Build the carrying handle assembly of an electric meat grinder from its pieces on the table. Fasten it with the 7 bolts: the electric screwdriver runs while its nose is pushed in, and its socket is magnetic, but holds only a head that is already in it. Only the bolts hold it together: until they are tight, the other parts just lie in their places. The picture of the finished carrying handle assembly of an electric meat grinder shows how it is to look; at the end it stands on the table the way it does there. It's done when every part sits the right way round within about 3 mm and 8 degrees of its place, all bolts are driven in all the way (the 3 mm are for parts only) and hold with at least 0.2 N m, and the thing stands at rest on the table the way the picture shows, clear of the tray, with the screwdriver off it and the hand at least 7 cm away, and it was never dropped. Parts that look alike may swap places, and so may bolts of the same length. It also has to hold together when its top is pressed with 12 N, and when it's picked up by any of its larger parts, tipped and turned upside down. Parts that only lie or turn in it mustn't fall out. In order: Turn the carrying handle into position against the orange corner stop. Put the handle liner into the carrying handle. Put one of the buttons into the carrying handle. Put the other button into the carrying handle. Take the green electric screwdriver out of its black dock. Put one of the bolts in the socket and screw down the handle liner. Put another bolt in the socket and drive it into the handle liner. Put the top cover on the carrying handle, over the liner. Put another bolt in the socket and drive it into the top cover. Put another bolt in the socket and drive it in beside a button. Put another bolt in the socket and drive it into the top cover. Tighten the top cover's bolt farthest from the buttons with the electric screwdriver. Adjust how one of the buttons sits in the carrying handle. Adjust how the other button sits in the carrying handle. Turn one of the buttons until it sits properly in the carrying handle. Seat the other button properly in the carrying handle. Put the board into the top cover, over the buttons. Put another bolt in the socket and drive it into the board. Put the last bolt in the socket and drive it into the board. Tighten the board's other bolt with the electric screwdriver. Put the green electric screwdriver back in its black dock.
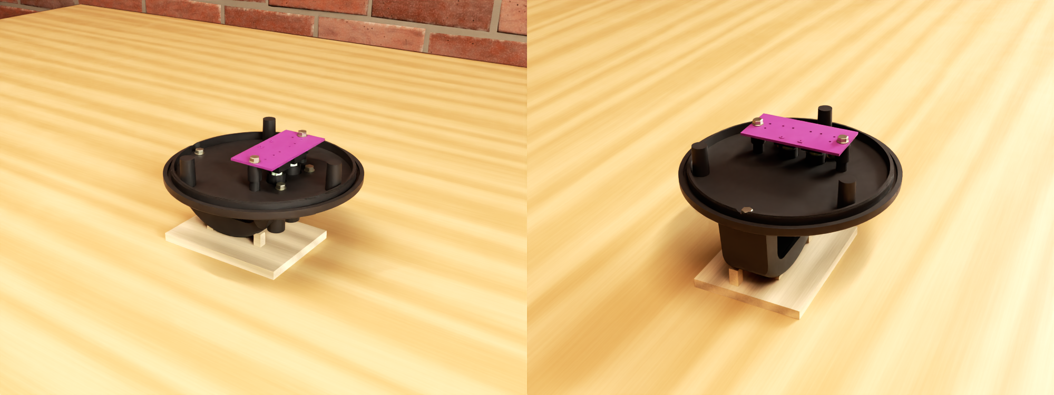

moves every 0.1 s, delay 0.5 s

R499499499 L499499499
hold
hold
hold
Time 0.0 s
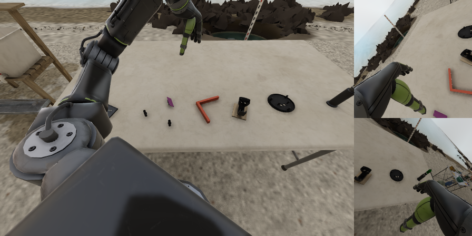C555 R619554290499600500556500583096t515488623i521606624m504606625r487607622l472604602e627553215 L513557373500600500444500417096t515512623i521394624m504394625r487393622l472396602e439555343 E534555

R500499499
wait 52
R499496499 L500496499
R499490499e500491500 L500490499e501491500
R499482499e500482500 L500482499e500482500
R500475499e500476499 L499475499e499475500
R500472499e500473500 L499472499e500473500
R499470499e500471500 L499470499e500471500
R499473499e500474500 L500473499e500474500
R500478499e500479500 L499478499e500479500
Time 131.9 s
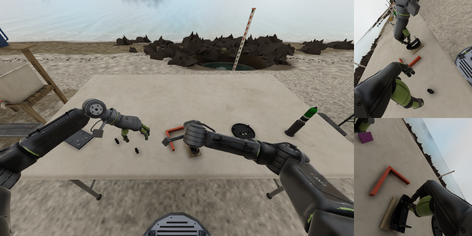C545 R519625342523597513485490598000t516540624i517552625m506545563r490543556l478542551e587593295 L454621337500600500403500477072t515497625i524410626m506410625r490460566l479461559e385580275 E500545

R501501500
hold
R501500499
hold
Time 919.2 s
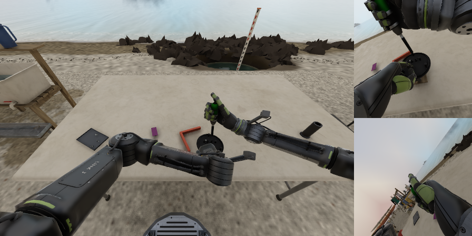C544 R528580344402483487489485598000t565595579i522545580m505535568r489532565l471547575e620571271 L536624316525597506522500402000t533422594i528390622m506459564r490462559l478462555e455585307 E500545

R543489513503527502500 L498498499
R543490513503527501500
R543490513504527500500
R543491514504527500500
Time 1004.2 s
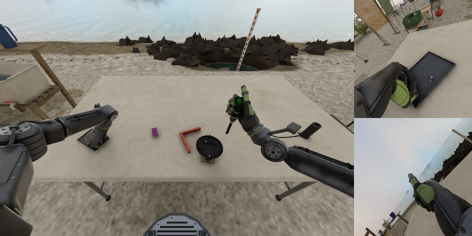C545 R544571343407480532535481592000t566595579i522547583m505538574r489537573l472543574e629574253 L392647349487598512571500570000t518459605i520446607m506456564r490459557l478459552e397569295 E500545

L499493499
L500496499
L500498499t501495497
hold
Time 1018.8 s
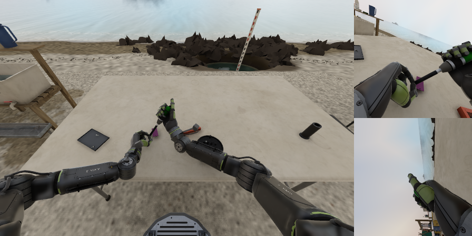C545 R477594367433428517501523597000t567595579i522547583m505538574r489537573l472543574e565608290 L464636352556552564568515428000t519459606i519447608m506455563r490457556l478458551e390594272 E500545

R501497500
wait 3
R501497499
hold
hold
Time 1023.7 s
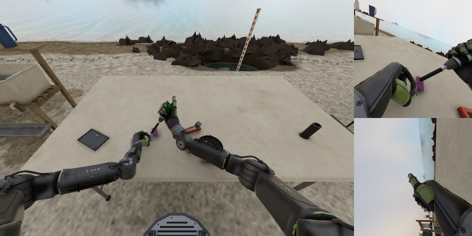C545 R480591369433428517501522597000t566595579i522547583m505538574r489537573l472543574e567608291 L464636352556552564568514429000t520458607i520449608m506455563r490457556l478458551e390594272 E500545

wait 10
Lt499496497i501503498m500500501r500501501l501501501
Lt498502499i499497499m500501505r500502503l500501501
Lt498509500i499490500m500501509r500501505l501503505
Lt498511500i498489501m500499508r500502508l500502505
Lm500500506
Lm500500502r500501505l500500502
Lm500500501l501500502
Lm500500501
Ll500500502
hold
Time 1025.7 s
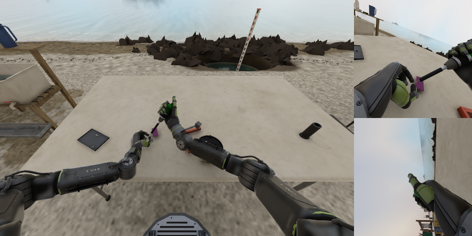C545 R480591369433428517501522597000t566595579i522547583m505538574r489537573l472543574e567608291 L464636352556552564568514429004t518466606i518439608m506456572r490459563l478461556e390594272 E500545

Ll500500501
hold
hold
hold
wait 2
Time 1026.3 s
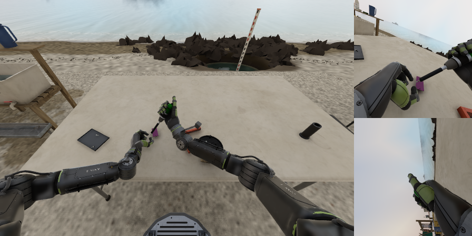C545 R480591369433428517501522597000t566595579i522547583m505538574r489537573l472543574e567608291 L464636352556552564568514429007t517469606i518437608m507456574r490460567l479461559e390594272 E500545

hold
hold
hold
hold
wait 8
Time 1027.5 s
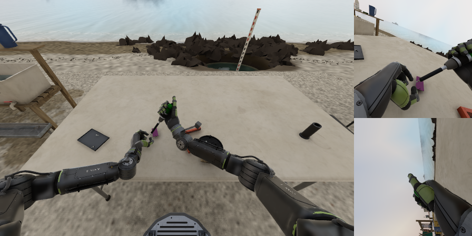C545 R480591369433428517501522597000t566595579i522547583m505538574r489537573l472543574e567608291 L464636352556552564568514429007t517469606i518437608m507456574r490460567l479461559e390594272 E500545

hold
hold
hold
hold
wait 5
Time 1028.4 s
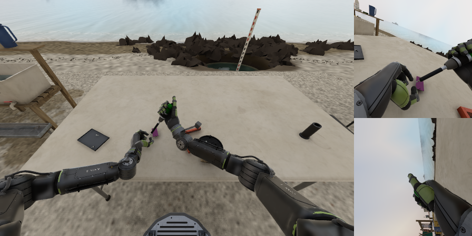C545 R480591369433428517501522597000t566595579i522547583m505538574r489537573l472543574e567608291 L464636352556552564568514429007t517469606i518437608m507456574r490460567l479461559e390594272 E500545

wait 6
R502497500
R503495500
R505491501
R507487503
R509480505 L501497499
R511474505500500499500 L501494499e499501498
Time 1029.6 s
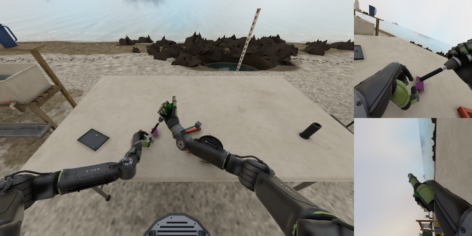C545 R480591369433428517501522597000t566595579i522547583m505538574r489537573l472543574e567608291 L464636352556552564568514429007t517469606i518437608m507456574r490460567l479461559e390594272 E500545

R516473502501501497500 L506488497498503502500e498500497
R521475497503502496500 L513484494494507505500
R529482489505504492500 L524482490491513510500
R536491482506506489500 L535483485487518515500
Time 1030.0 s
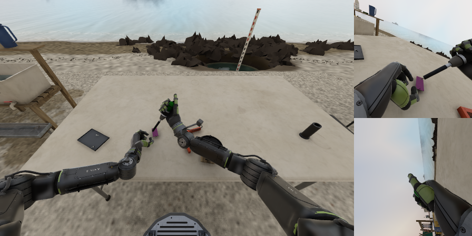C545 R482586370433427517501523597000t566595579i522547583m505538574r489537573l472543574e569606291 L464636352556552564568514428007t517469606i518437608m507456574r490460567l479461559e390594272 E500545

R540495478506508487500e541499477 L542485482486522519500
R539497476507508486500 L543486481486524521500
R539497476507507486500 L544488481488524523500e526475542
R538498475506507485500 L545489481490524524500
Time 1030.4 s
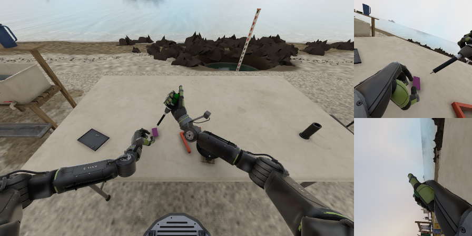C545 R491577369429432517506519598000t566595579i522547583m505538574r489537573l472543574e579605289 L469631350558561554560513421007t517469606i518437608m507456574r490460567l479461559e389591273 E500545

R539497475506508485500 L546489481492524525500
R540497476505508485500 L547490479494524525500e551475541
R540497476505507485500 L547490478497524524500
R538496477505507486500 L546490478500524522500
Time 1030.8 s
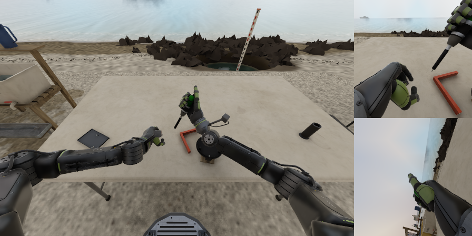C545 R507577360418446520519507598000t566595579i522547583m505538574r489537573l472543574e597604279 L487627341548585521526509404007t517469606i518437608m507456574r490460567l479461559e396582289 E500545

R530499480504506488500 L544491478501524517500e552481520
R521502485502504490500 L541492479501523511500
R510506491501502494500 L532496484501519505500
R503508497 L522501488500514501500
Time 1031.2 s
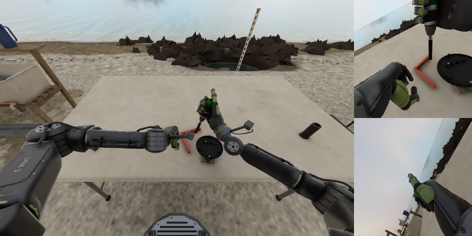C545 R524577350411464527531494595000t566595579i522547583m505538574r489537573l472543574e614596265 L506623332518598501488503401007t517469606i518437608m507456574r490460567l479461559e417572306 E500545

R499508500 L511505493500508499500
R499505500 L503505497
L500503499
R499499499
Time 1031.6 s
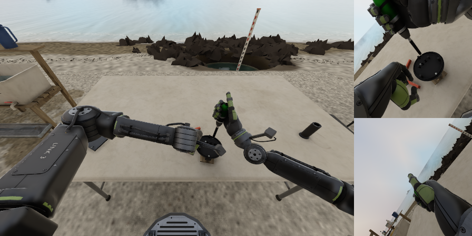C545 R533579344408476532536486592000t566595579i522547583m505538574r489537573l472543574e622588257 L522620323499600500456499410007t517469606i518437608m507456574r490460567l479461559e435566312 E500545

hold
R499498499500501499500 L499499499
hold
hold
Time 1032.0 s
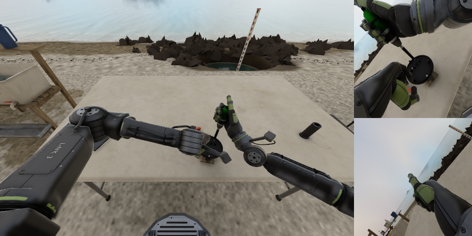C545 R534582344408476532536486592000t566595579i522547583m505538574r489537573l472543574e622589256 L525623322500600500450499413007t517469606i518437608m507456574r490460567l479461559e437568312 E500545

hold
hold
Lt503495500i500495505
Lt507486500i501481512m500502497r500500498
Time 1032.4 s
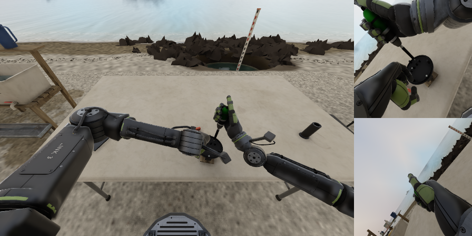C545 R534582344408476532536486592000t566595579i522547583m505538574r489537573l472543574e622589256 L525623322500600500450500413007t517469606i518437608m507456574r490460567l479461559e437568312 E500545

Lt512467494i504466514m499502495r500501496l500500499
Lt512461489i507463508m499503492r500502494l499500498
Lt508472491i508475501m499502493l500501496
Lt504486494i507489498l500501497
Lt502492495i505494498r500500498l500501498
Lt501495497m500500499r500500498
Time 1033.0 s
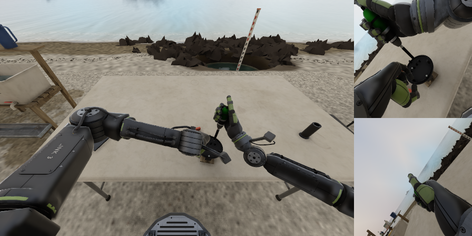C545 R534582344408476532536486592000t566595579i522547583m505538574r489537573l472543574e622589256 L525623322500600500450500413001t524454606i519418621m506458571r490460565l479461559e437568312 E500545

Li501498500l500501499
hold
hold
hold
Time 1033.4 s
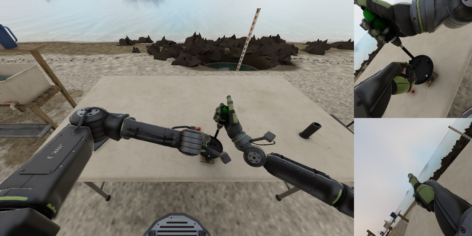C545 R534582344408476532536486592000t566595579i522547583m505538574r489537573l472543574e622589256 L525623322500600500450500413000t533425597i528392622m505460565r490462560l478462556e437568312 E500545

hold
hold
hold
hold
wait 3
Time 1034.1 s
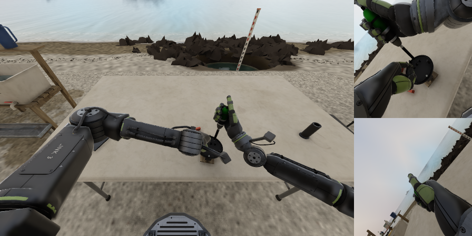C545 R534582344408476532536486592000t566595579i522547583m505538574r489537573l472543574e622589256 L525623322500600500450500413000t533422595i529390622m505460564r491462559l478463555e437568312 E500545

hold
hold
hold
hold
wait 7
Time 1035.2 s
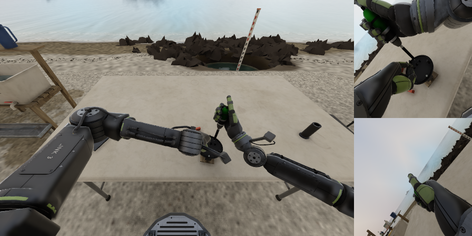C545 R534582344408476532536486592000t566595579i522547583m505538574r489537573l472543574e622589256 L525623322500600500450500413000t533422595i529390622m505460564r491462559l478463555e437568312 E500545

hold
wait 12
R498499500 L499501499
R498500500 L499504499
R498501500e500498503 L499508499
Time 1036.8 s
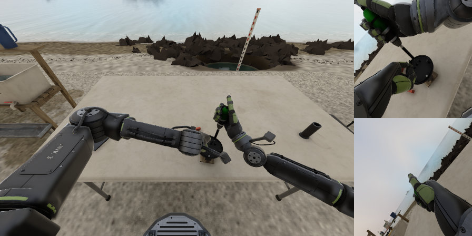C545 R534582344408476532536486592000t566595579i522547583m505538574r489537573l472543574e622589256 L525623322500600500450500413000t533422595i529390622m505460564r491462559l478463555e437568312 E500545

R498502499 L499510499
R499503499 L499511499e500504499
R499505499 L499511499
R499505499 L499509498
R498504499 L498507498
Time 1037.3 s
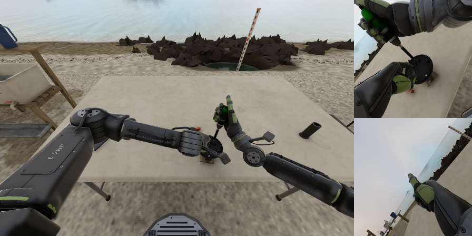C545 R533583345408476532536486592000t566595579i522547583m505538574r489537573l472543574e621589257 L525625322500600500450500413000t533422595i529390622m505460564r491462559l478463555e437569312 E500545

R498502500 L498505498500500499500
R499501500 L498505498
L498506497
L498506498
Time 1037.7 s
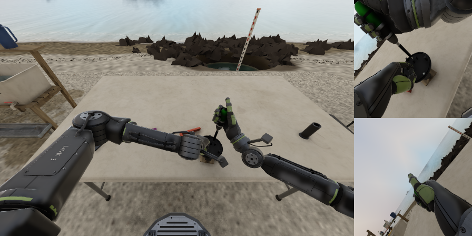C545 R534585345408476532536486592000t566595579i522547583m505538574r489537573l472543574e621590257 L525630322500600500450500413000t533422595i529390622m505460564r491462559l478463555e437572311 E500545

R499500500 L498506498
Li500503501
Li500504501
hold
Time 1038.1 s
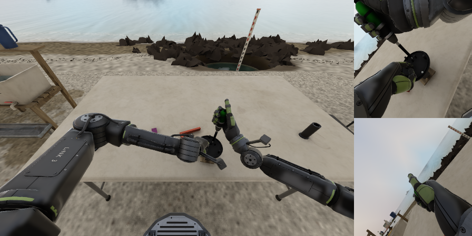C545 R533586345408476532536486592000t566595579i522547583m505538574r489537573l472543574e621590257 L525632321502600501450502413000t533422595i529388621m505460564r491462559l478463555e436573311 E500545

Li500505502
Li501504502
Li501505502
Li501506502
